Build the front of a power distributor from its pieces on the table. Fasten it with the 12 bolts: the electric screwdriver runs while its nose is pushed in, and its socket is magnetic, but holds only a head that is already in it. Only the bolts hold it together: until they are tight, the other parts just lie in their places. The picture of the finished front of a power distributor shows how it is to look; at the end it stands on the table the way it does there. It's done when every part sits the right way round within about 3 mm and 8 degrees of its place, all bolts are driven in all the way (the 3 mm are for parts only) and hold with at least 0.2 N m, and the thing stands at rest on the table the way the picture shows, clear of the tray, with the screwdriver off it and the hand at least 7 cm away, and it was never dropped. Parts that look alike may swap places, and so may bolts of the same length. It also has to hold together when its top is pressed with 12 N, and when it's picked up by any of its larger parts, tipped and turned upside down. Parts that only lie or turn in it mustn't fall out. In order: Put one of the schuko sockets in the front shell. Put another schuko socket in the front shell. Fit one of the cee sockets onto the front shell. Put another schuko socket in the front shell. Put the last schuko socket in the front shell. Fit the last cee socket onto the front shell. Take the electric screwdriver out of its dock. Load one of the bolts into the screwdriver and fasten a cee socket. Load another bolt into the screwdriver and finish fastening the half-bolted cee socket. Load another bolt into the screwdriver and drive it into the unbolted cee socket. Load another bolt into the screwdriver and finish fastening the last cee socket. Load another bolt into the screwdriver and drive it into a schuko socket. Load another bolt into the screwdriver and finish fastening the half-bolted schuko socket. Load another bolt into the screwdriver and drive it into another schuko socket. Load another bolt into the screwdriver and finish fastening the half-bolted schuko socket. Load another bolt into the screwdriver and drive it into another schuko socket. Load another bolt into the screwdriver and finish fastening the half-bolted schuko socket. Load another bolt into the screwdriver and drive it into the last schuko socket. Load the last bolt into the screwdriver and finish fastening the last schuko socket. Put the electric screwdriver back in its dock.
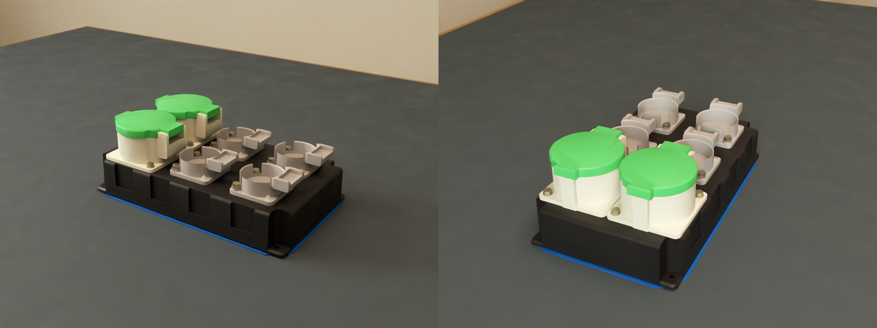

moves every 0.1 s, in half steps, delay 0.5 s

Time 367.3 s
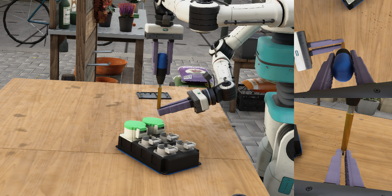C516 R519640678406531486486500599011e585595758 L518604678500600500401500483036e544543608

R506488548485508483500 L483460439504496500500
R501488560480510478503 L478462424506496499500
R497490566479510475500 L474468415508496498500
R496492569478512473500 L474472410506496499500e531488431
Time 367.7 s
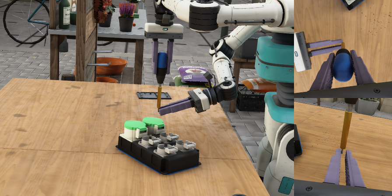C516 R520640679406532486486500599011e585595759 L518603678500600500401500483036e544542607

R494494570479514475500 L471476405506494499500
R496496569480514474496e513464558 L470480403506494499500
R497496566480516474500 L470484403505494497500
R497498566481516476500 L468488404506496499500
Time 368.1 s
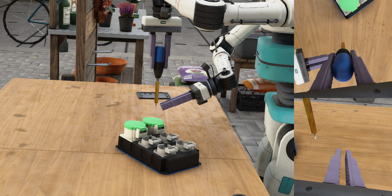C516 R522637689410541487492513599011e587592770 L515595665501600503402501481036e547540596

R498502568483518475500 L470494403506496499500
R498502568482518473500 L472496402508494498500
R499504570482518473500 L472502402508494498500
R499504570485520474500 L471508405506494499500e522498476
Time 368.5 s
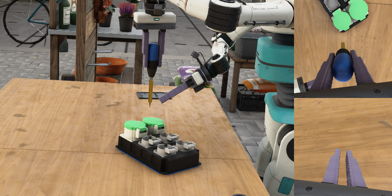C516 R521636704419557487505529596014e590585785 L508591645501600509403504477036e555538582

R498504568486522476500 L475516419504496500500
R500506567488522475500e514462529 L479526435504496500500
R499508570488522475500 L488540457
R499510570488522475500 L494550479
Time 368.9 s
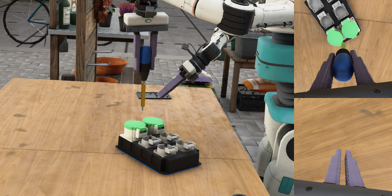C516 R520636718429570488524539589010e594577796 L502589624503599515404507474036e562539573

R499510570489524474500 L499550494
R500508567489524474500 L501542497
R501510569492524475500 L501528497
R499512570492524475500 L502516499
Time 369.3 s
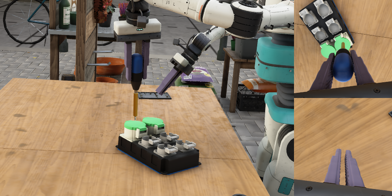C516 R520637733442581490545542579010e598570803 L496593606503598520405509471036e565540569

R499514570494526474500 L500506500
R501514571495526476500
R502514568497526475500
R501516569497526477500
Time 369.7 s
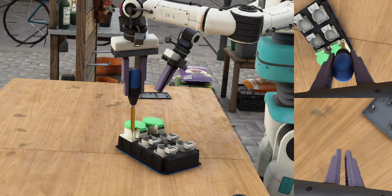C516 R520639748457590491566538565010e600564807 L496604603503598520405509470036e566543568

R500518567500526478500
R502520566500524478500
R501520560501522479500
R500518554502522481500
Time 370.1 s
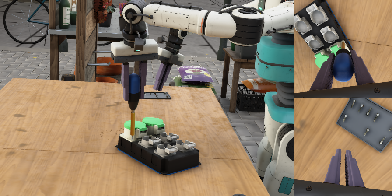C516 R520642764473596493583527549010e600562808 L496607603503598520405509470036e567544568

R499512538502516486500
R501508524501510493500
R500504513
R500502504502502499500
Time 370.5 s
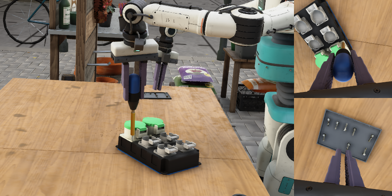C516 R520646778489599495594512531010e596562806 L496606603503598520405509470036e567544568

R500500500502500499500
hold
hold
hold
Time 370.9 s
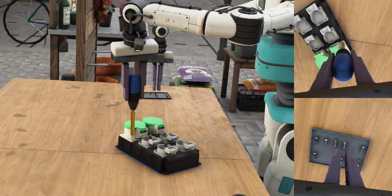C516 R520649787499600496598501519010e592563803 L496607603503598520405509470036e567544568

hold
hold
hold
hold
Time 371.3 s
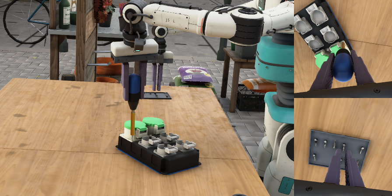C516 R520649788500600496598501519010e591563802 L496607603503598520405509470036e567544568

hold
hold
hold
hold
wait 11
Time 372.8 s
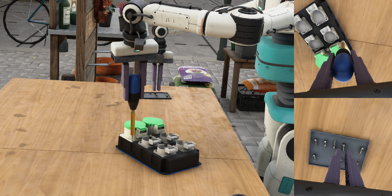C516 R520649788500600497598501519010e591563802 L496606603503598520405509470036e567544568

hold
hold
hold
hold
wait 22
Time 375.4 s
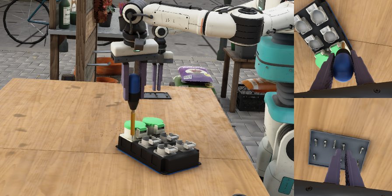C516 R520649788500600497598501519010e591563802 L496606603503598520405509470036e567544568

R500502500 L501498502
R500506500500498500500 L500498504
R500512500500494500500 L501500506
R501518502500494500500
R501522502500494500500 L501502502
R501520502 L500502500
R500516500 L500502500
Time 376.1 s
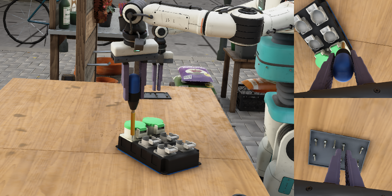C516 R520649788500600497598501519010e591563802 L496606603503598520405509470036e567544568

R500510500 L499500498
R500504500500500500490 L499500498
L498500496
hold
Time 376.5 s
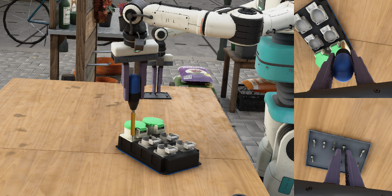C516 R520653788500600497597500523010e591565801 L496607604503598520405509470036e566545568

L500500500497500499500
L500498504496500500500
L501496515486500503500
L503494528478500504500
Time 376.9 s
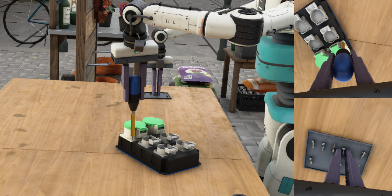C516 R520654788500600497597501524010e591566800 L496608603503598520405509470036e566545568

L504496531477500503500
L504498527481500503500
L501498515487500502500
L501498506
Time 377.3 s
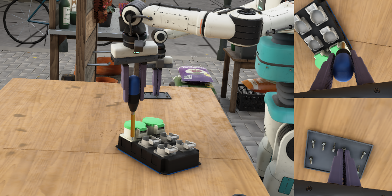C516 R520654788500600497597501524003e590566800 L496608603503598519405509470036e566545569

hold
hold
hold
hold
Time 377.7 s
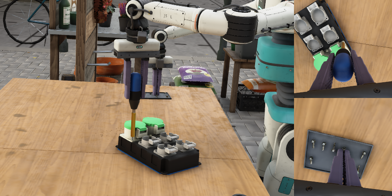C516 R520654788500600497597501524003e590566800 L496608609501600503405501470036e563544572

L500500500
L500506500
L500512500
L503514501
L503512501
hold
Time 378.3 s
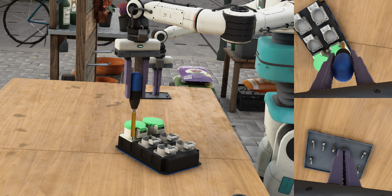C516 R520654788500600497597501524003e590566800 L497608610500600501405501469036e562544572

hold
L502508499
hold
L502510499e503514501
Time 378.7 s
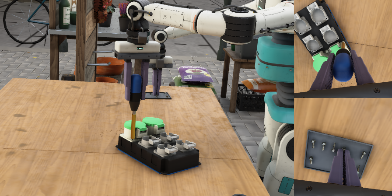C516 R520654788500600497597501524003e590566800 L497609610500600501405500469036e562544572

L502514499
hold
L502514499
hold
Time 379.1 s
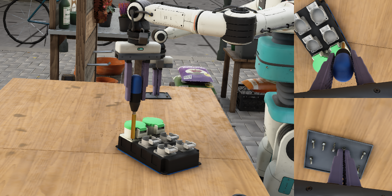C516 R520654788500600497597501524003e590566800 L497610610500600501405500469036e563545572

L502514499
L502516499
hold
L502516499
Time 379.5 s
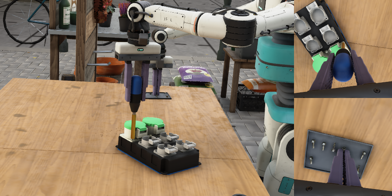C516 R520654788500600497597501524003e590566800 L497610610500600501405500469036e563546572

hold
L502516499
L502518499
hold
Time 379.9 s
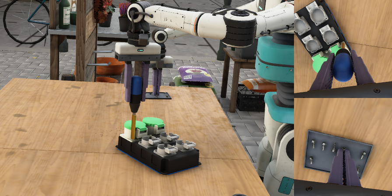C516 R520654788500600497597501524003e590566800 L497611610500600501405500469036e563546572

hold
hold
hold
hold
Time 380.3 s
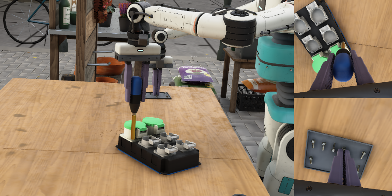C516 R520654788500600497597501524003e590566800 L497611610500600500405500469036e563547572

L502516499
L502518499
hold
L502516499
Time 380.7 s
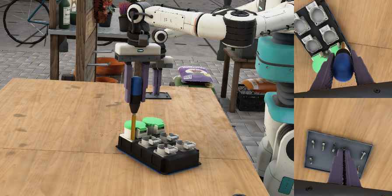C516 R520654788500600497597501524003e590566800 L497611610500600501405500469036e563547572

R500502500
R500494500 L502516499
R501484497500500500500 L502518499
R499470489500496504500e508482516 L502518499502500499500
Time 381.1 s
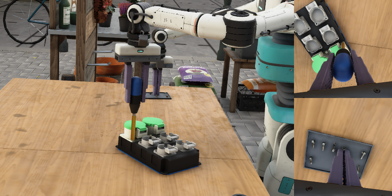C516 R520654788500600497597501524003e590566800 L497611610500600501405500469036e563547572

R498464479497490508500
R497466463495482512500
R499472449493476517500
R499480440493474521500
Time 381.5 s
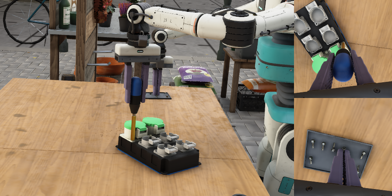C516 R520654788500600497597501524003e591565801 L497612610500600500405500469036e563547572

R500484437494472523500 L502518499
R499486436496472524500
R501486435496472524500 L502520499
R501486435497472526500
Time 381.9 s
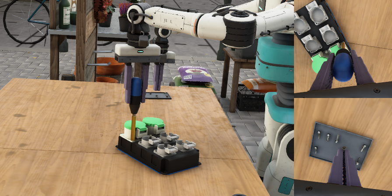C516 R520647783494600495595507531003e594562805 L497612610500600501405500469036e563547572

R501488435499472525500
R500490433500472527500
R499492436502474526500
R499492436503474528500
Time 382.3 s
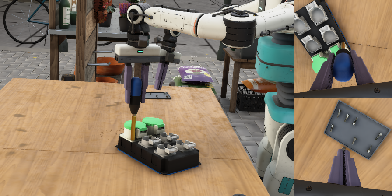C516 R520643770479597489584524549003e601562809 L497612610500600501405500469036e563547572

R501492435503474528500
R502492437505476529500
R502494437505476529500
R499496436507476528500
